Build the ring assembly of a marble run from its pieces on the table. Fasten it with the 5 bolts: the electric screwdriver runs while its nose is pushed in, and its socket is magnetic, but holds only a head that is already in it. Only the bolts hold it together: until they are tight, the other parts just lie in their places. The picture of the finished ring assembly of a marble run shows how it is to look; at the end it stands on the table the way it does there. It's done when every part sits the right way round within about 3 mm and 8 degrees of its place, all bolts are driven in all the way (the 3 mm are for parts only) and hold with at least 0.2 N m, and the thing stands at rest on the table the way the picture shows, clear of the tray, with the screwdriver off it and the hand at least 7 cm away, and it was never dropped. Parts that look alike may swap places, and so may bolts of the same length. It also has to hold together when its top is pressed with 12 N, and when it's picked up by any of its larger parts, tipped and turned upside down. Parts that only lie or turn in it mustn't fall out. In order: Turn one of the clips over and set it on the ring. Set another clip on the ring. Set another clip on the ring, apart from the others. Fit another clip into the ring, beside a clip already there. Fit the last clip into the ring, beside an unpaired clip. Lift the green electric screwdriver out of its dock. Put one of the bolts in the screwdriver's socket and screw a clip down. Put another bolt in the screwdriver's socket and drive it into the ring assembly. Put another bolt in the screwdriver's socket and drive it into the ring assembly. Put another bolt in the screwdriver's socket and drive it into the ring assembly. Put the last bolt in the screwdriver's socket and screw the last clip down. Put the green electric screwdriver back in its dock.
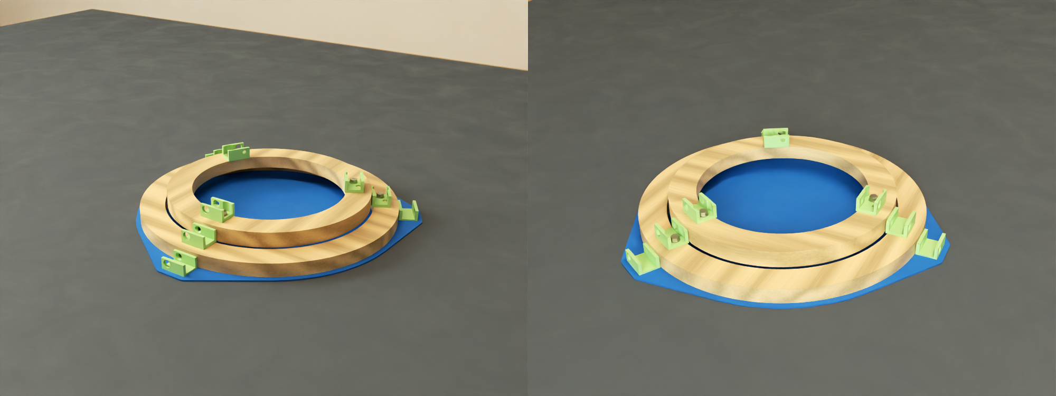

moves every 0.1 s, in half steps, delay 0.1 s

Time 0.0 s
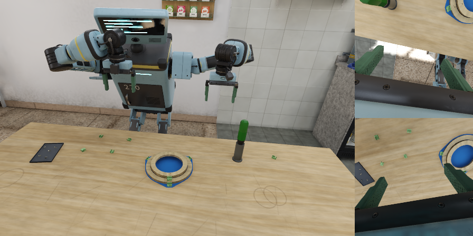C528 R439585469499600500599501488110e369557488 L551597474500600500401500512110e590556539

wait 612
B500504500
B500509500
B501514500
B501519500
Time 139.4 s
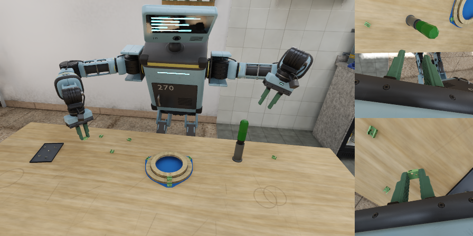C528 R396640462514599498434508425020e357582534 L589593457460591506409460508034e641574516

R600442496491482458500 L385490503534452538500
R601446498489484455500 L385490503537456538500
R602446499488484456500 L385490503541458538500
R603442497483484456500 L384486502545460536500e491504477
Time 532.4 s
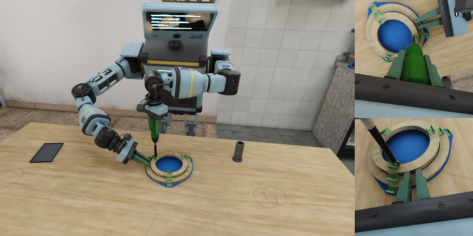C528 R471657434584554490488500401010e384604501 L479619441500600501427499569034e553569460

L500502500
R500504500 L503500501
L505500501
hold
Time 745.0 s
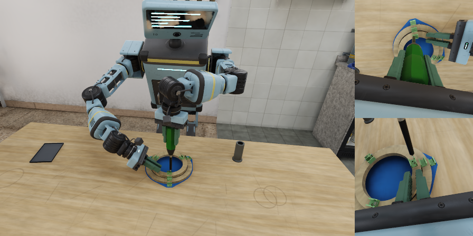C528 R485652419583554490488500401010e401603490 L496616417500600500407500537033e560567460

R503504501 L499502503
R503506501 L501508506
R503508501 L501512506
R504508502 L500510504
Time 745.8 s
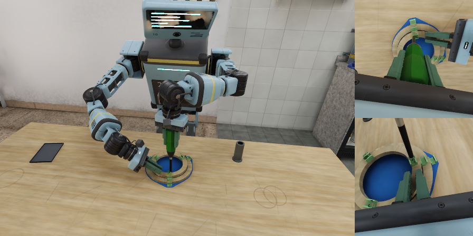C528 R486654419583554490488500401010e402605490 L497620418500600500407500537033e561569460

R500502500 L498498504
L497498502
R501504502 L498498497
L501498495
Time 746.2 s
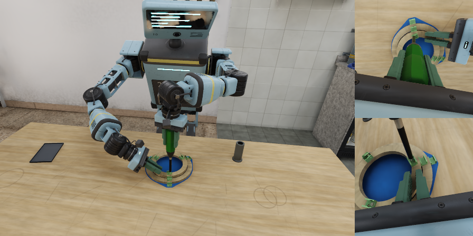C528 R486654419583554490488500401010e402605490 L496620418500600501407500537033e560570460

L505498497
L505498501
L503498505
L499498505
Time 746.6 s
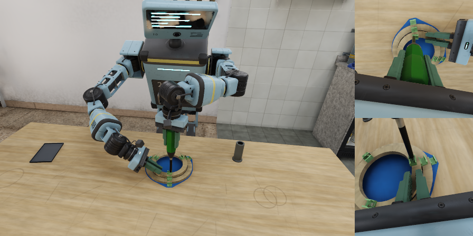C528 R486654419584554490488500401010e402605490 L497620418499600500407499537033e562570460

L496498505
L497498502
L501500497
L502502496
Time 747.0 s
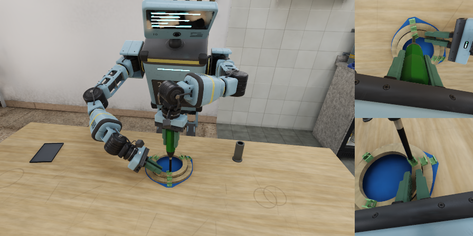C528 R486654419584554490488500401010e402605490 L496620418500600500407500537033e561570460

L501504497
L501502497
hold
hold
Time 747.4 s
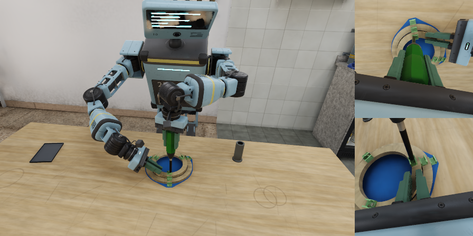C528 R486654419584554490488500401010e402605490 L496621418500600500407499537033e561570460

L498498501
hold
L499498503
hold
hold
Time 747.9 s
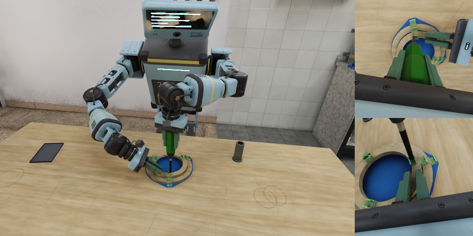C528 R486654419584554490488500401010e402605490 L496621418500600500407500537033e561570460

L502500499
L502500496
hold
hold
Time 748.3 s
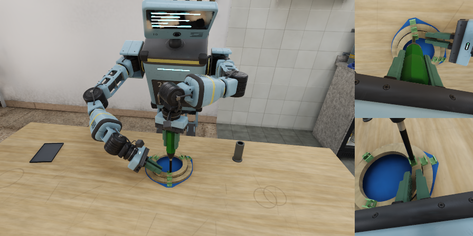C528 R486654419584554490488500401010e402605490 L497621418499600501407499537033e561571460

hold
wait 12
L500502500
L498506501
L499510503e500498500
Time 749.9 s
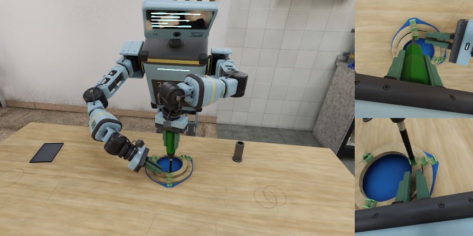C528 R486654420583554490488500401010e402605490 L496621418500600500407499537033e561571460

L500512500
L500510500
hold
hold
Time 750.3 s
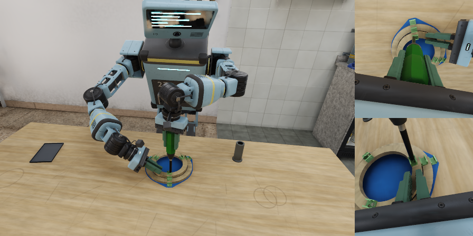C528 R486654420583554490488500401010e403605490 L496622418500600500407500537033e561570460

L500508500
L500510500
hold
hold
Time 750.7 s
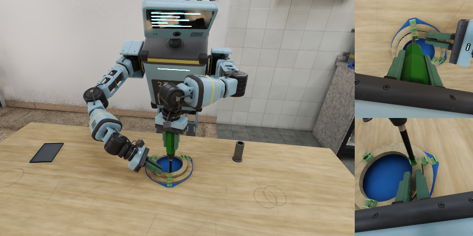C528 R486654420583554490488500401010e403605490 L496622418500600500407500537033e561570460

hold
hold
hold
hold
